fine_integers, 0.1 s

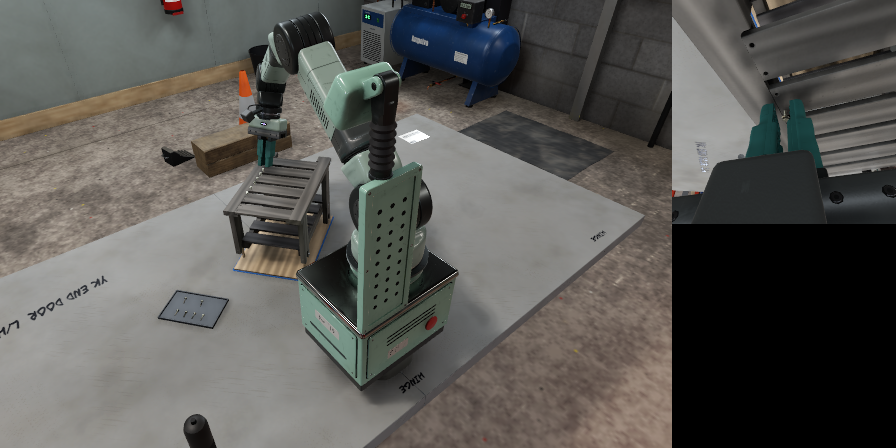R 527 -62 988, -16 30 -94, -85 -52 -2, 11. Camera -491 473 1644, 63 -48 -61, -62 -79 -2
52686,-6226,98810,-25536,14317,4236,1146

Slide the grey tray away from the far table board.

52204,-4685,100310,-25608,14209,4250,1146
